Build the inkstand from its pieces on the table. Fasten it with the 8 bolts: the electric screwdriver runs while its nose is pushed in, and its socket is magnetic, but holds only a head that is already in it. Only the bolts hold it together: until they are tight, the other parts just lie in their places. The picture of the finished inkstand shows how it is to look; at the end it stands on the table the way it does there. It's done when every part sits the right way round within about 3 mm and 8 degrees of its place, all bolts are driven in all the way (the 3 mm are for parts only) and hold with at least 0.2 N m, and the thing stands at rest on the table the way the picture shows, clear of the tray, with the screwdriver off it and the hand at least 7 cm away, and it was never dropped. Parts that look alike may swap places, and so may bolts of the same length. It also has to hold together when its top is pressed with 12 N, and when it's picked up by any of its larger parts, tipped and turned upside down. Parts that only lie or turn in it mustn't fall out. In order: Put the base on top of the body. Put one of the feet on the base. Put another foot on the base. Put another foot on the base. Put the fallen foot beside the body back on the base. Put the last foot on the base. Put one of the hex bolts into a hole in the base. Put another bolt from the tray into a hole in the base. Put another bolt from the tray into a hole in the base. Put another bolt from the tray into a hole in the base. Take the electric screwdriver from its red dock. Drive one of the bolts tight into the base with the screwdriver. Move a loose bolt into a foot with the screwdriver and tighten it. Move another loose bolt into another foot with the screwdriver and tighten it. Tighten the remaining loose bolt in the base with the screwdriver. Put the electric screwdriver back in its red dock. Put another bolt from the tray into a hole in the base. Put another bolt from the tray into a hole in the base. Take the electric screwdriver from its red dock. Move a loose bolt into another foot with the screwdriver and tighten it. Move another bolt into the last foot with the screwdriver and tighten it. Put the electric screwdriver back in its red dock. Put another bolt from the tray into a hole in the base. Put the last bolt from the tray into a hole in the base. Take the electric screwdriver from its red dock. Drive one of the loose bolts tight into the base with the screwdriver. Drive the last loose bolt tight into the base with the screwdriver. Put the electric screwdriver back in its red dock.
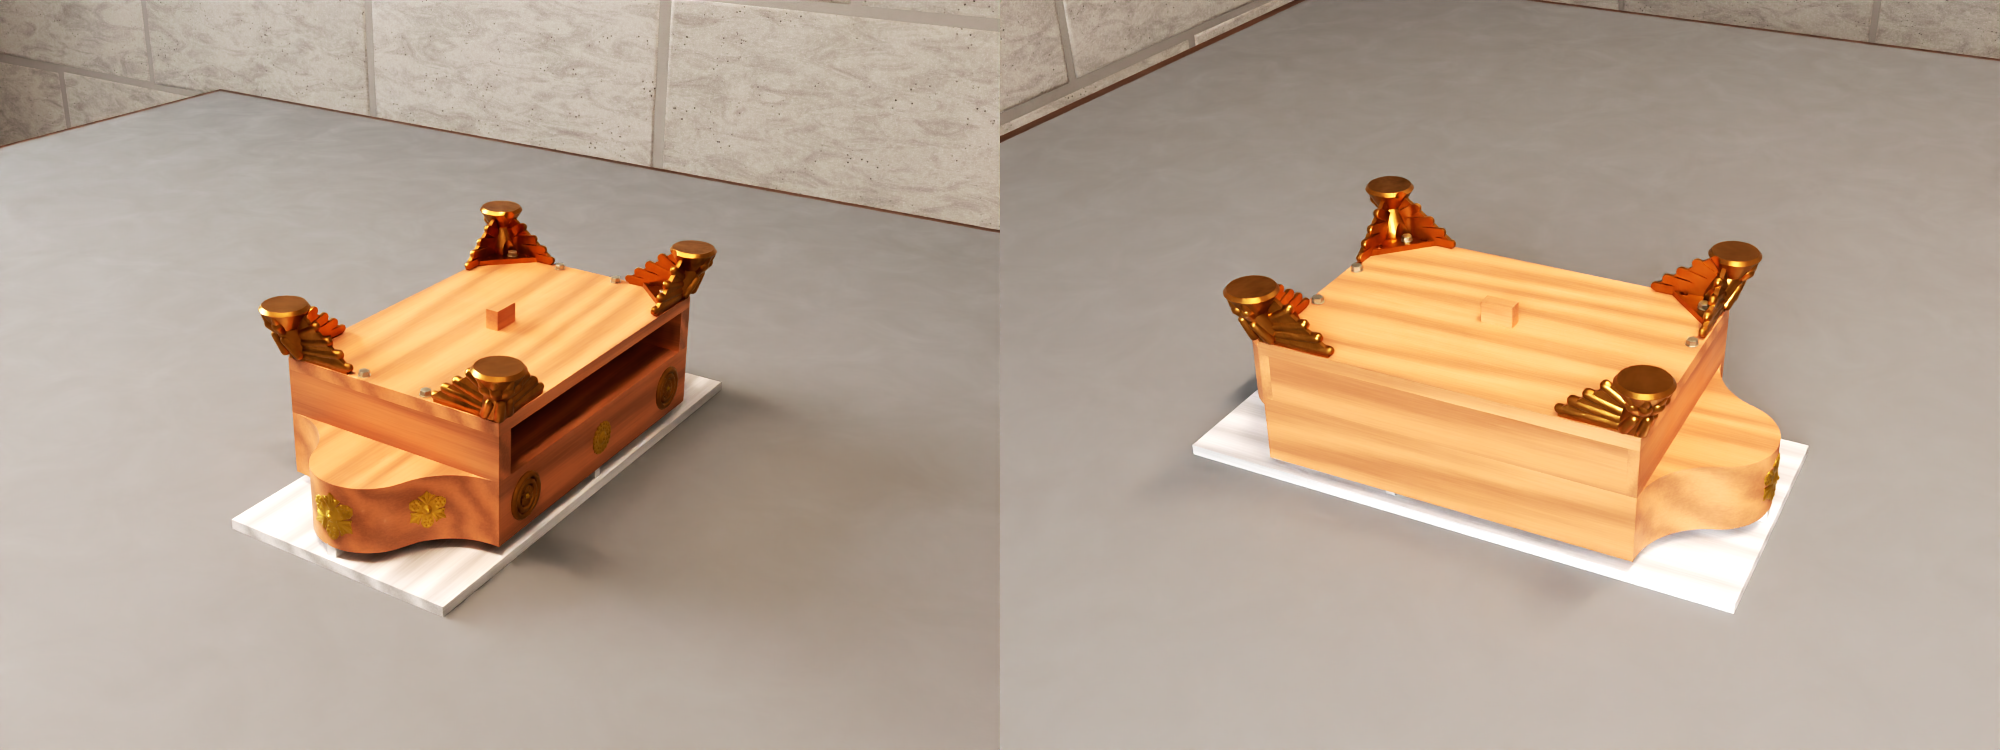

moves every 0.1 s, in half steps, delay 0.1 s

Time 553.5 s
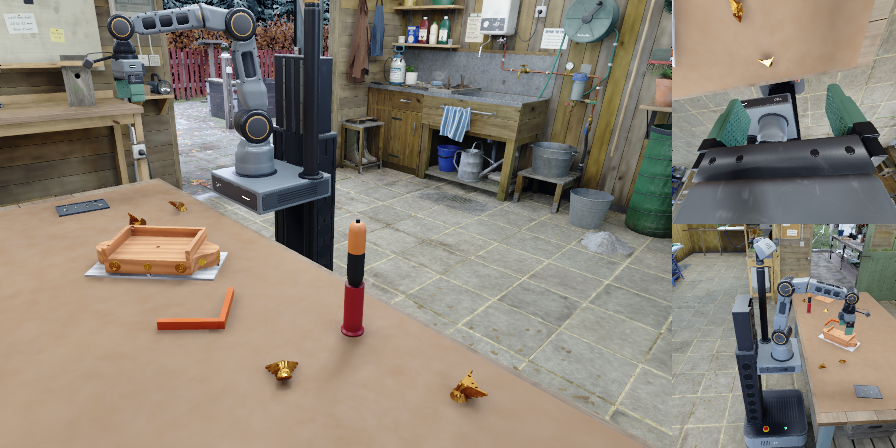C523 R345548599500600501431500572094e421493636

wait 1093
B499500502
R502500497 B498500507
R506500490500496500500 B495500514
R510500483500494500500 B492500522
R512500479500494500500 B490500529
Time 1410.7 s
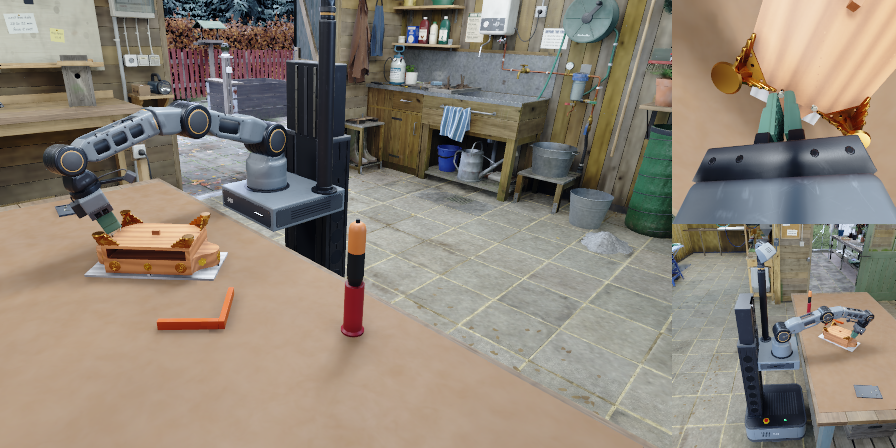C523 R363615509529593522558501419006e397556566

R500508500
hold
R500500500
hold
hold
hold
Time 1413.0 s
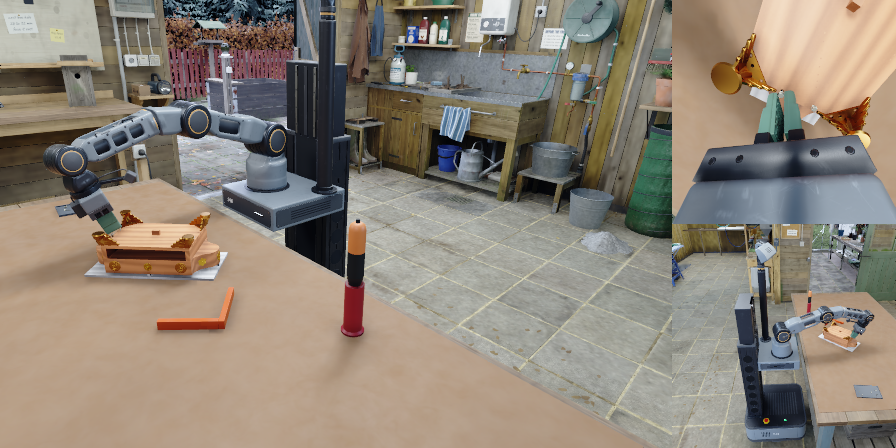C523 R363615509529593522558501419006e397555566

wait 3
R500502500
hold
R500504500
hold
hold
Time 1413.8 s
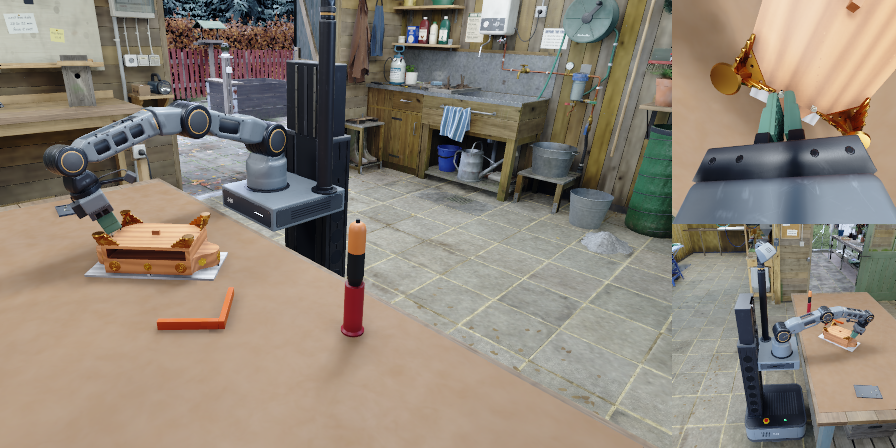C523 R363615509529593522558501419006e397556566

R500498500
hold
R500500500
R500504500
hold
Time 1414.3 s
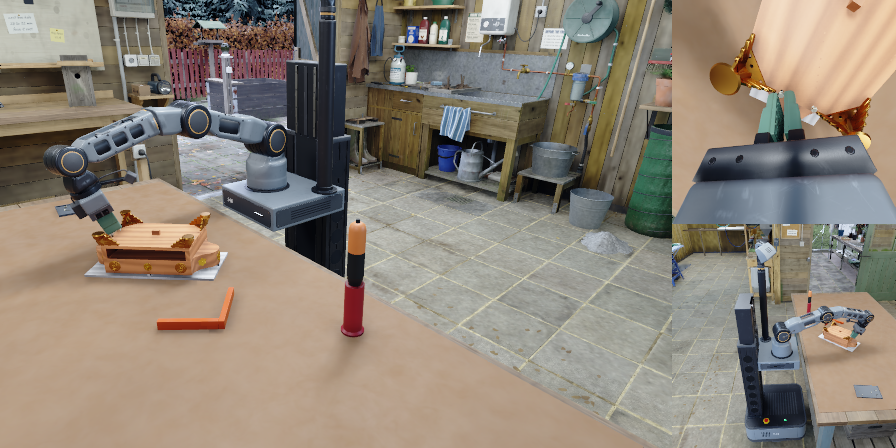C523 R363615508529593522558501419006e397556566

R500504500
hold
R500504500
hold
R499504502
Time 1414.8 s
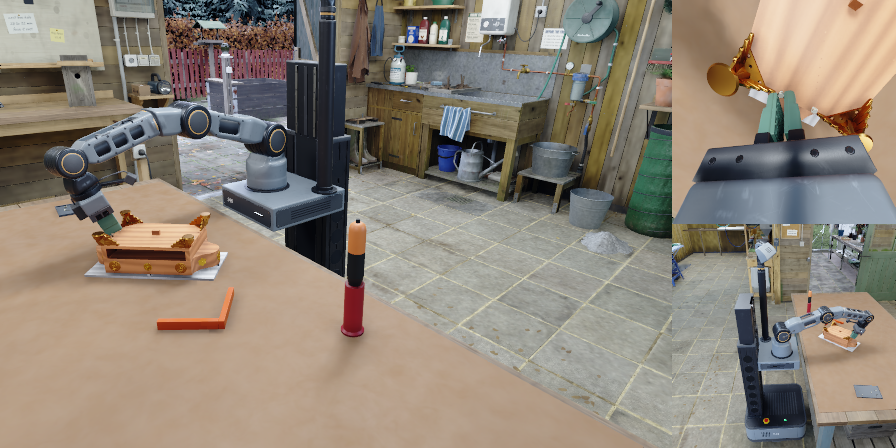C523 R363616508529593522558501419006e397556566

hold
hold
R500502500
hold
R500502500500500500500
R499502502
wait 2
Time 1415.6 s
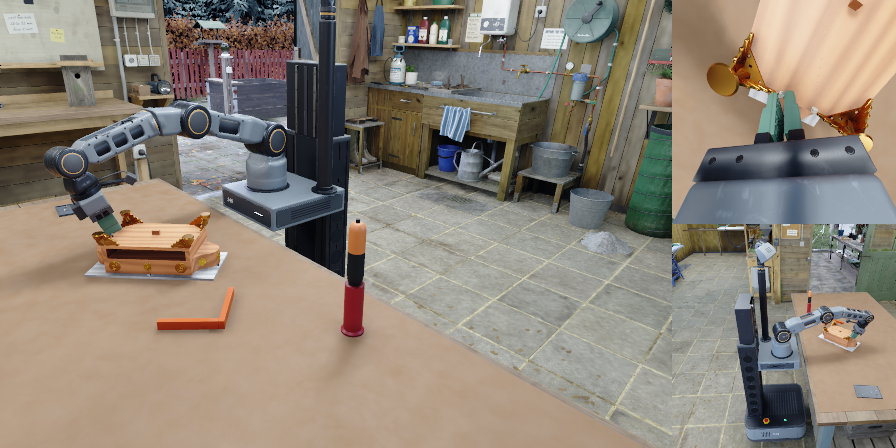C523 R363616509529593521558500419006e397556566

R500500500
hold
R499502502
R500502500
R503500499
R501500498
R498502499
R498502499
hold
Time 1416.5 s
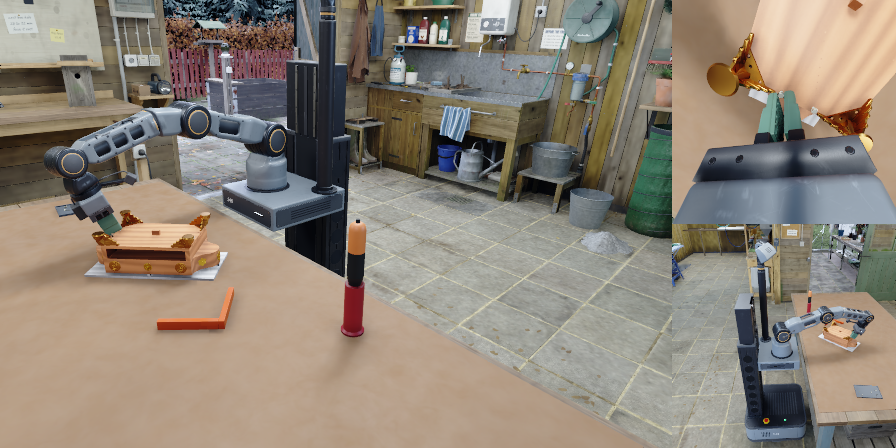C523 R363616508529593522558501419006e397556566

R497500501
R496500502
R499502502
R501500503
hold
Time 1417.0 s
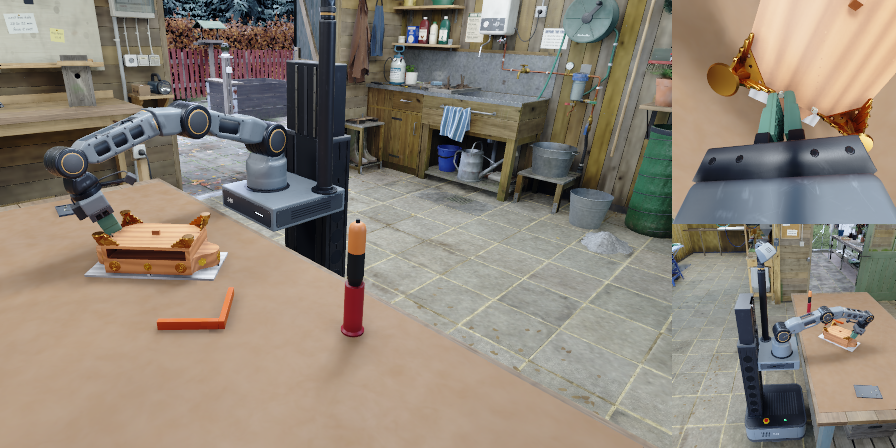C523 R363616509529593521558500419006e397555566

R501502503
R502502501501500498500
R502502501501502498500
R501500498
R501500498500502500500
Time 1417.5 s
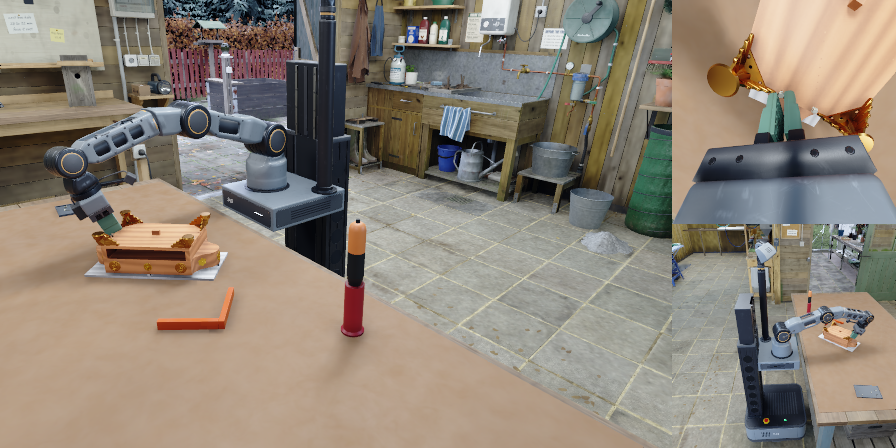C523 R363616509530593521557500418006e397556566

R501502498
hold
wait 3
R499502497
R500500496
R501502494
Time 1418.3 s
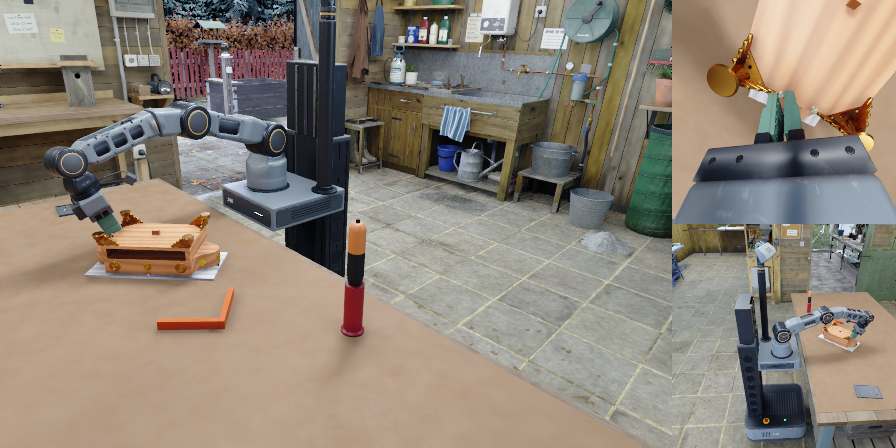C523 R363616508530593521557500418006e397557566

R500500500500500500500
hold
hold
hold
hold
hold
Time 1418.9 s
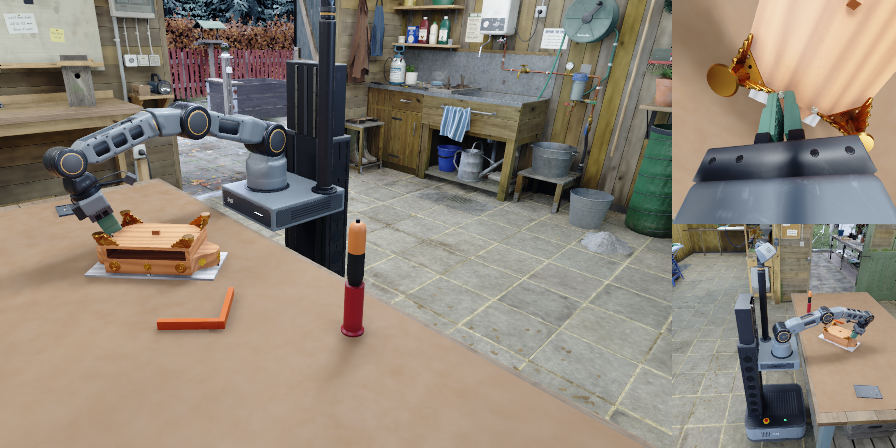C523 R363616508530593522557501418006e397556566

hold
hold
hold
hold
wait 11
R500500500500500500514
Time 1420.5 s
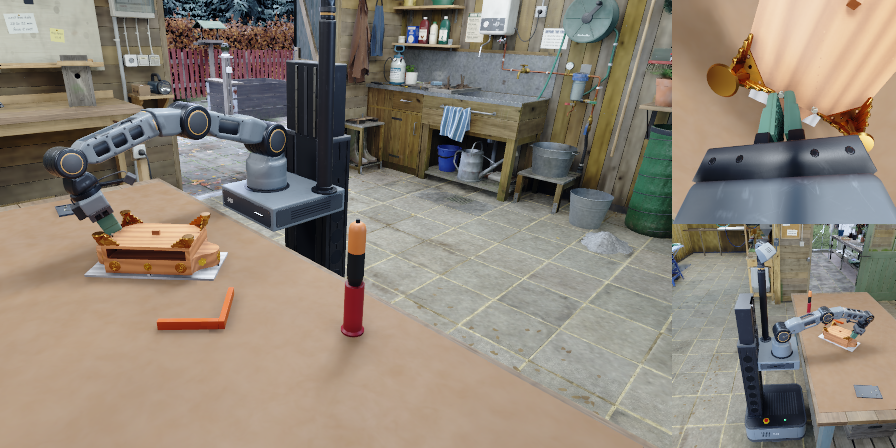C523 R363616508530593522557501418006e397556566

R500500500500500500505
hold
hold
hold
R501502498
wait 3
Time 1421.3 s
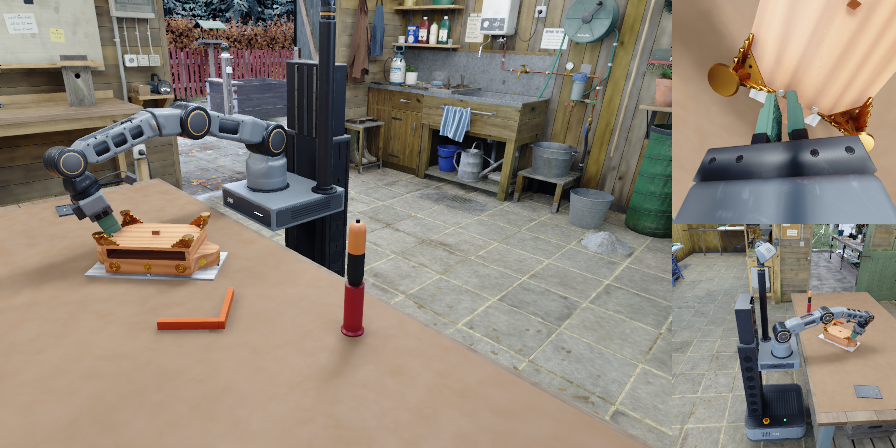C523 R363616509530593522557501418011e397556566

hold
hold
hold
hold
hold
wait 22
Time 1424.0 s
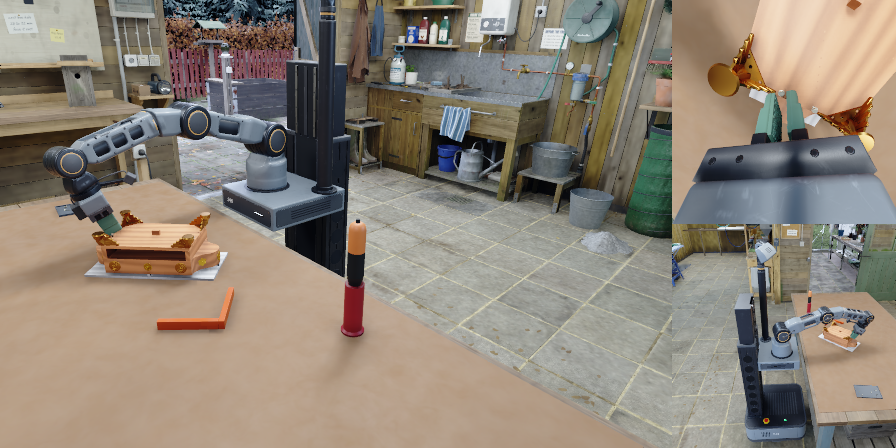C523 R363616509530593522557501418010e397556566

hold
hold
hold
hold
hold
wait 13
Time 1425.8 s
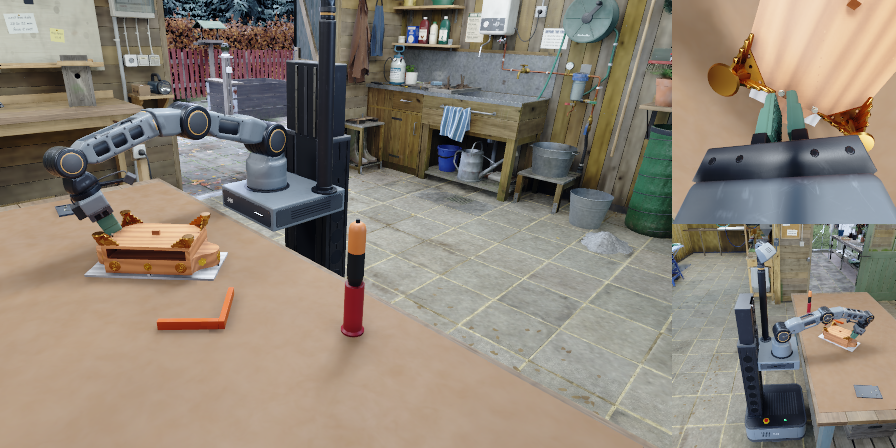C523 R363616509530593522557501418010e397556566

hold
hold
hold
hold
hold
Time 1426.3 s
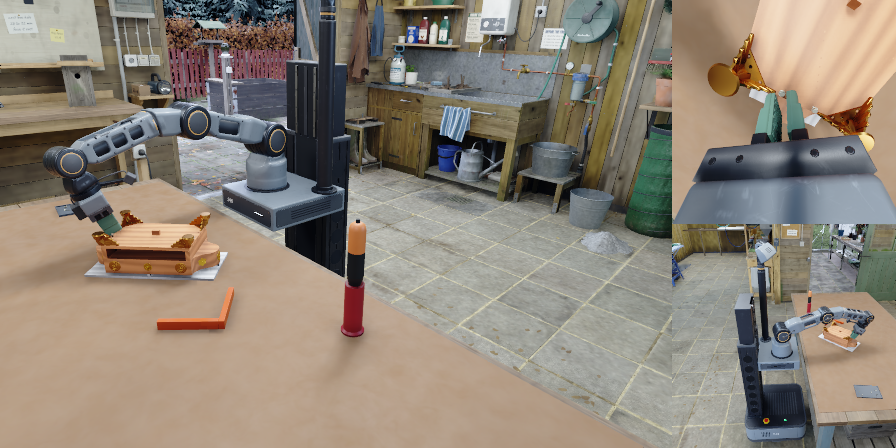C523 R363616509530593522557501418010e397556566

hold
hold
hold
hold
hold
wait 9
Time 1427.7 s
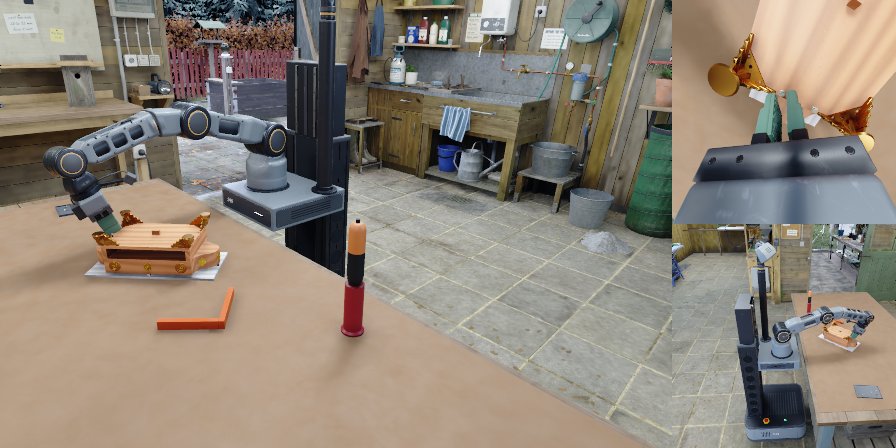C523 R363616509530593522557501418011e397556566

hold
hold
hold
hold
hold
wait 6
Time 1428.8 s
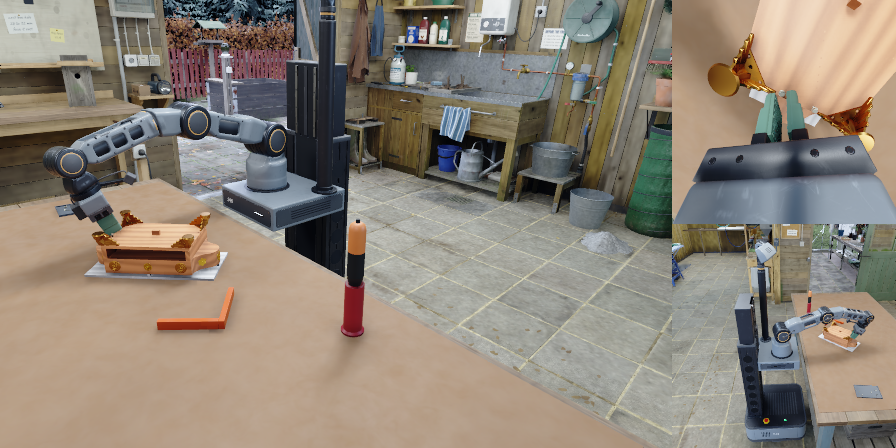C523 R363616509530593522557501418011e397556566

hold
hold
hold
hold
hold
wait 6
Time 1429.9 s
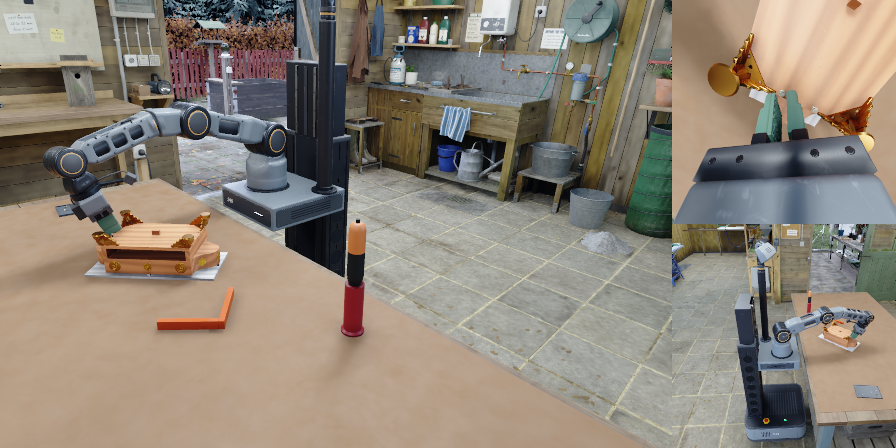C523 R363616509530593522557501418011e397556566

hold
hold
hold
hold
hold
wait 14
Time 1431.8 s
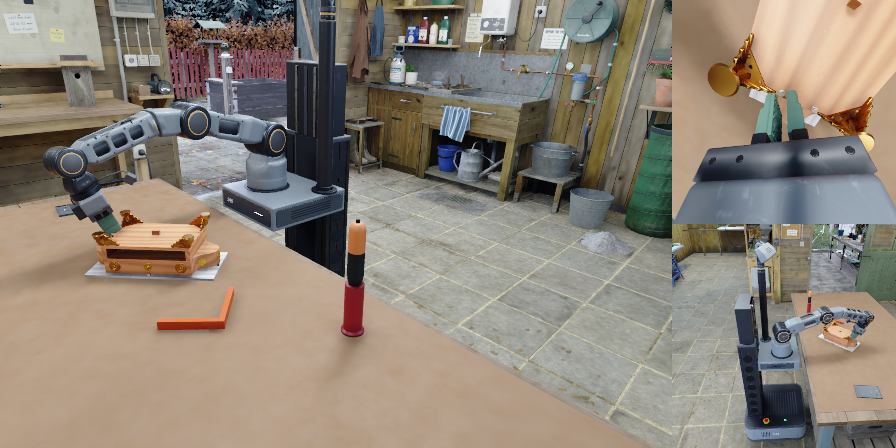C523 R363616509530593522557501418011e397556566

hold
hold
hold
hold
hold
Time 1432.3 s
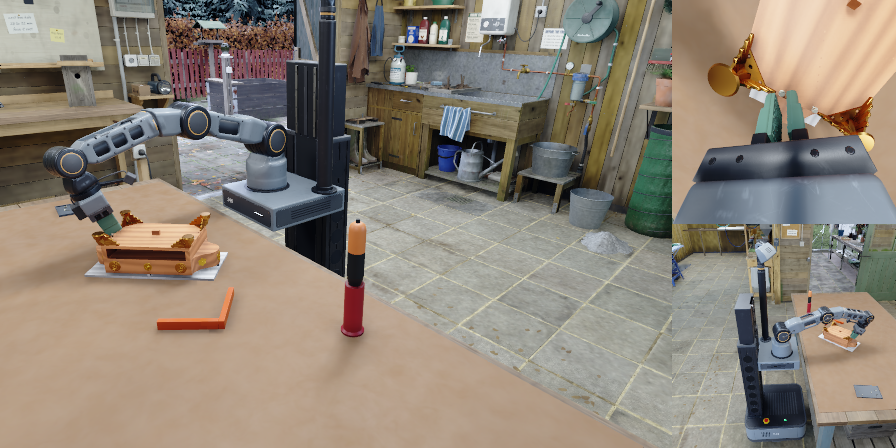C523 R363616509530593522557501418011e397556566

hold
hold
hold
hold
hold
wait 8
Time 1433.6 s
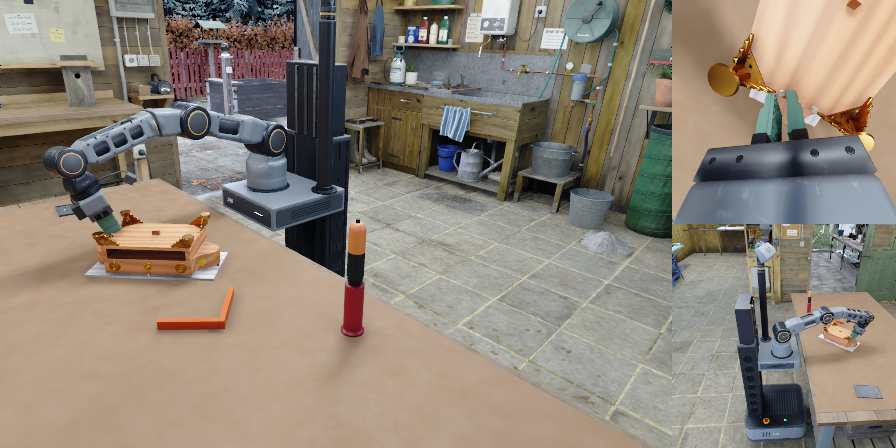C523 R363616509530593522557501418011e397556566

hold
hold
hold
hold
hold
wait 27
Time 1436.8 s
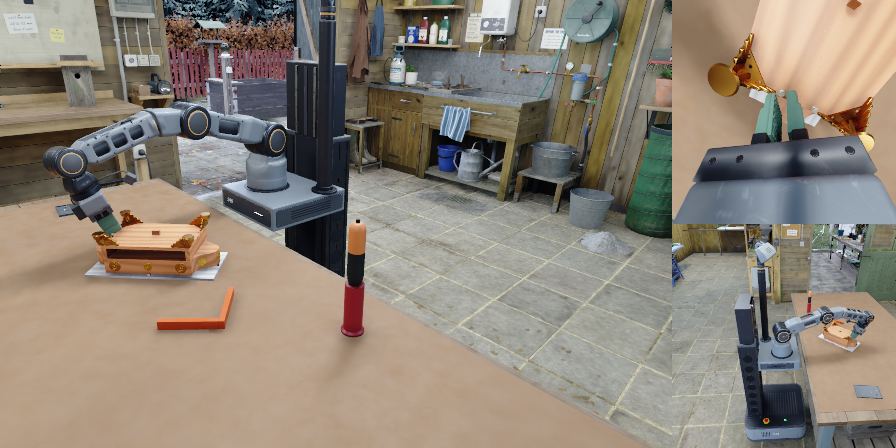C523 R363616509530593522557501418011e397556566

hold
R501500498
R501496498
R500488500
R492476505502506501500
R482464510502512504504
R468454518503522507500
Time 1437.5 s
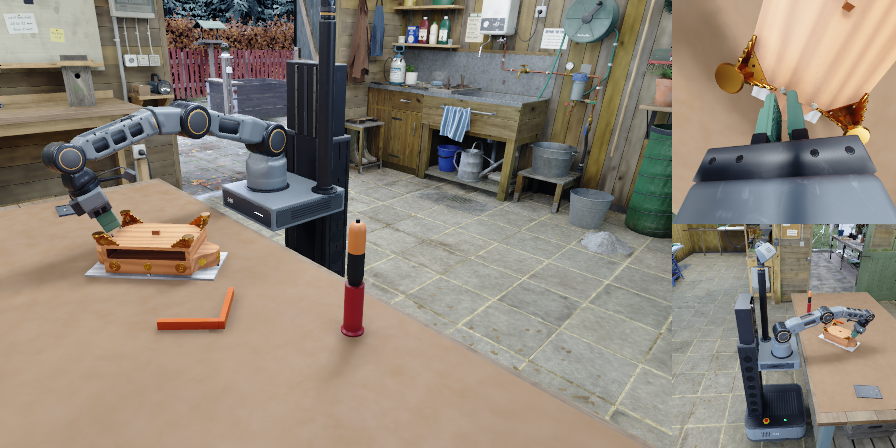C523 R361611509530593521554502416011e396555567

R455446529505532508500
R441446544507544511500
R432452555511552513500
R427458563511560516500
R427468571511562516500
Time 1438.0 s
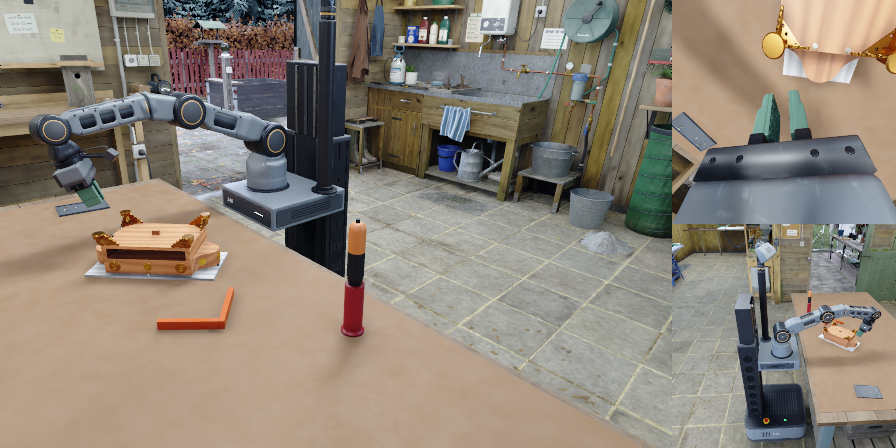C523 R346599521527595516515512402015e391549574

R432482578511562516500
R438496584511564516500
R443508587511564516500
R448518590511564516505
R450526594511564516500
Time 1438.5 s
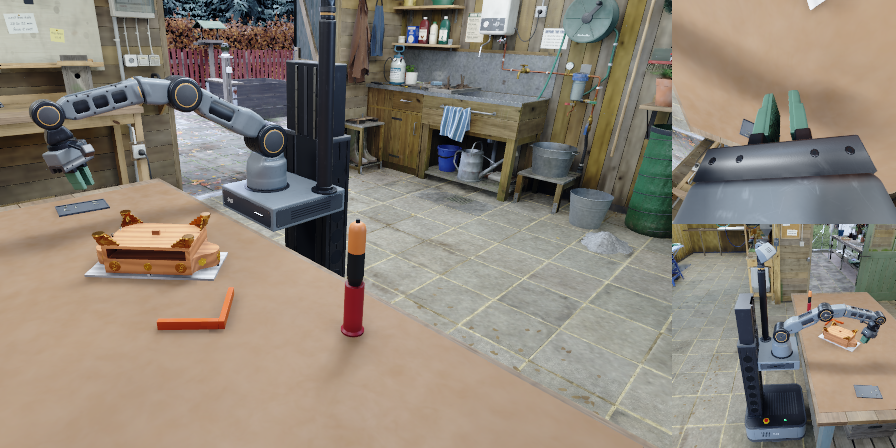C523 R330598542521597511458519412015e387539587

R451534597513562517503
R455540599513560517500
R459544599511560516500
R459542599511560516500
R461542600511560516500
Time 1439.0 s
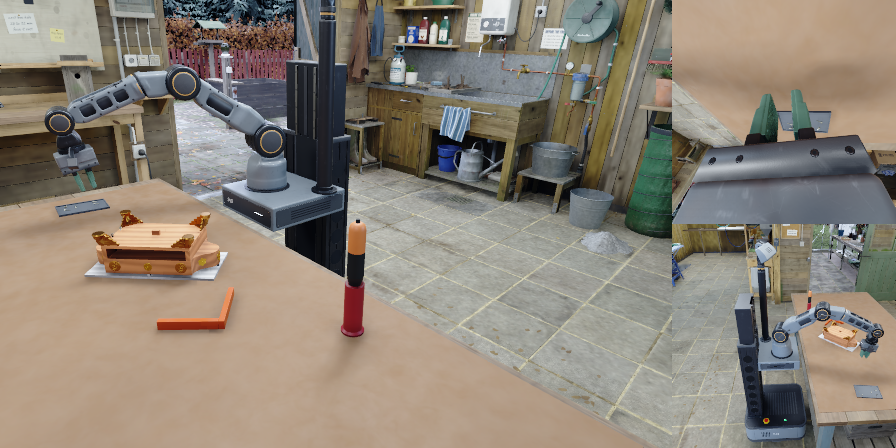C523 R319608568513598512415517450018e384533598

R459542599511558516500
R459540599510558515503
R456536600510558515500
R455534599511558516500
R452532599511556516500
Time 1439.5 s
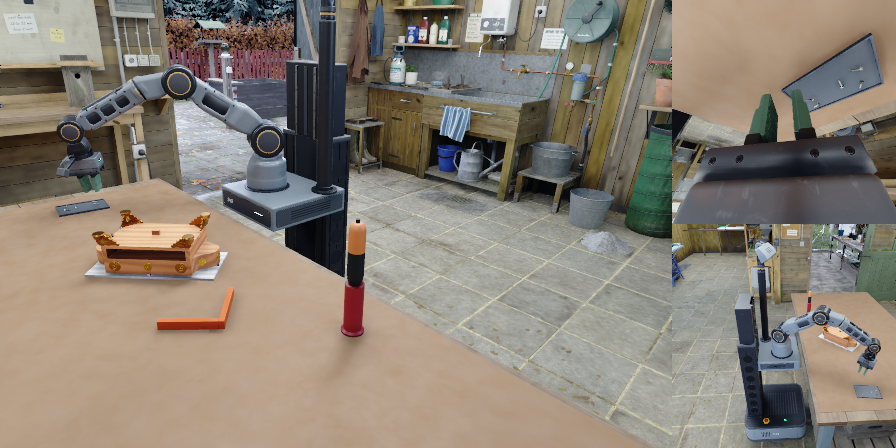C523 R307618593506598516400506501021e379536608

R453530593511554513500
R459528580509548512500
R466528564507538511500
R475530546505526508504
R482532529504516505500
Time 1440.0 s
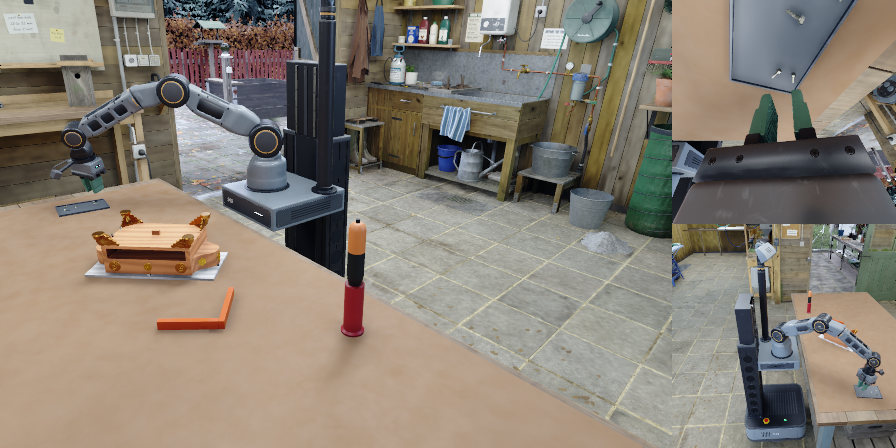C523 R298626613503598521408495539021e372544615

R493530512
R500526504
R502518501500500500504
R500512500500500500497
hold
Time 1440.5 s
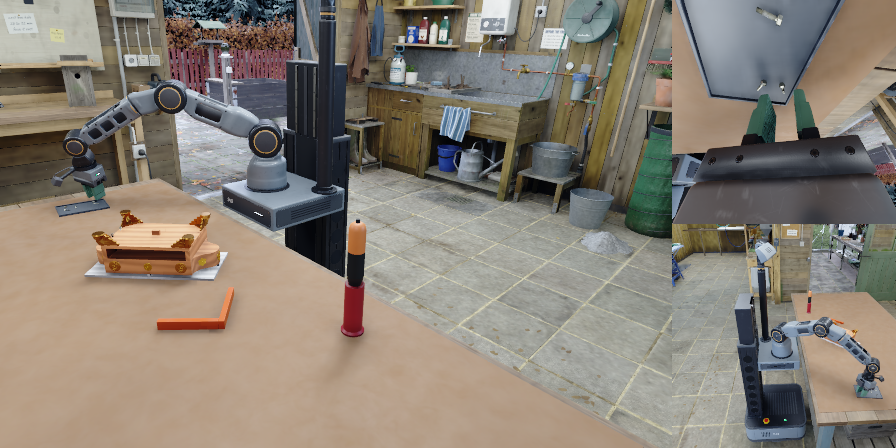C523 R297632614503597522409494542025e370547615

hold
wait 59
R500500500500500500496
R500500500500502500500
R499502502500504500490
R499504502500506500500
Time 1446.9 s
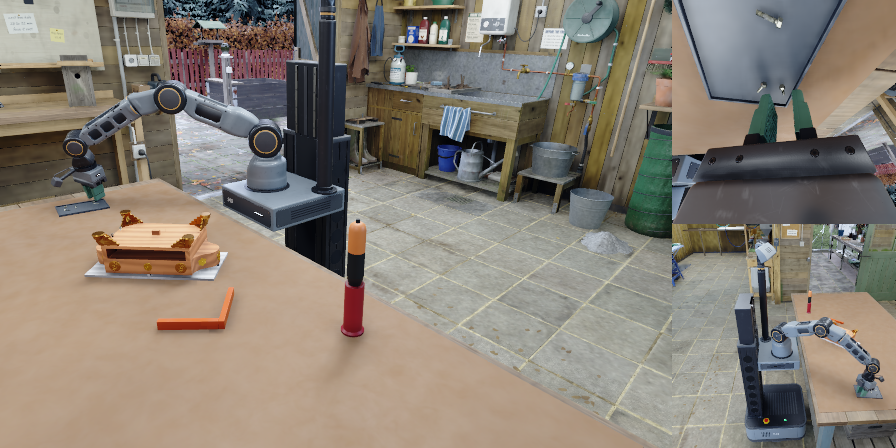C523 R297632614503597522410493543019e370547615

R499504502500508500491
R498504499
R498504499500504500500
R500506500
R502506501
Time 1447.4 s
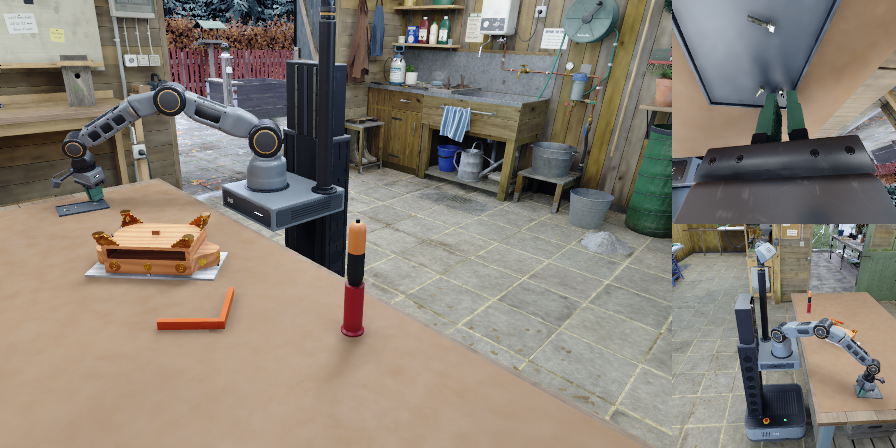C523 R296634614504597522412493547010e370549615

R502506501
R500506500
hold
R500504500
R500504500
